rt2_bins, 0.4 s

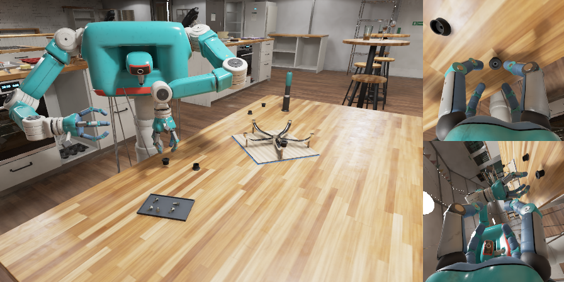R 402 -121 188, 0 100 0, -93 0 -37, 50, tips 0 -31 123, 32 0 123, 0 32 123, -32 0 124. L 386 80 70, 0 1 -100, 77 -64 -1, 50, tips 0 32 123, 31 0 123, 0 -31 123, -31 0 123. Base. Camera 1329 67 512, -89 18 -41, 20 98 0

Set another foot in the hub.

0 128 128 128 128 128 128 154 128 128 128 128 128 128 128 128 128 128 128 128 133 126 108 128 128 128 154 128 128 128 128 128 128 128 128 128 128 128 128 128 128 128
